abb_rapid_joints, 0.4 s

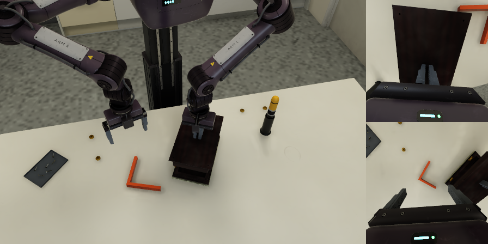R joints 93 70 -116 123 -69 -12 135, 352 -289 256, 0 1 -100, -8 100 1, 110. L joints 82 -2 -123 85 -56 -5 -40, 379 -41 150, 0 0 -100, -61 -79 0, 8. Torso joints 906. Base. Camera 1029 -370 1100, -59 24 -77, 39 92 -1
T_ROB_R: MoveAbsJ [92.7,70.4,-116.2,122.5,-69.2,-11.6,135.4], vmax, fine, tool0;
T_ROB_R: g_MoveTo 110.0;
T_ROB_L: MoveAbsJ [82.0,-1.6,-123.3,84.8,-56.2,-5.1,-40.4], vmax, fine, tool0;
T_ROB_L: g_MoveTo 7.7;
Set_torso [905.9];
Set_base [0.0,0.0,0.0];

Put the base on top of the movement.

T_ROB_R: MoveAbsJ [92.7,70.5,-116.2,122.6,-69.2,-11.7,135.3], vmax, fine, tool0;
T_ROB_L: MoveAbsJ [77.7,-3.6,-125.9,79.1,-53.5,-5.8,-42.8], vmax, fine, tool0;
T_ROB_L: g_MoveTo 0.0;
Set_base [-0.1,-0.1,0.0];
